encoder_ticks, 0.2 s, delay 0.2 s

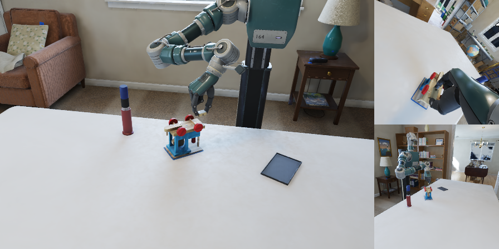R joints 44 51 -53 126 29 -115 101, 465 -222 163, 0 0 -100, 63 -77 0, 14, tips 15 27 124, 15 67 125, 6 45 63, -10 43 56, -22 42 51. Torso joints 706. Base. Camera 1398 -135 662, -85 -13 -51, -15 99 1
2550,2624,1440,3477,2376,735,3191,14,15,27,124,15,67,125,6,45,63,-10,43,56,-22,42,51,706,0,0,2048

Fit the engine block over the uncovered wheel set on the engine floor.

2520,2667,1462,3476,2384,764,3202,0,16,39,121,17,56,122,6,45,63,-11,42,56,-21,41,51,706,0,0,2048
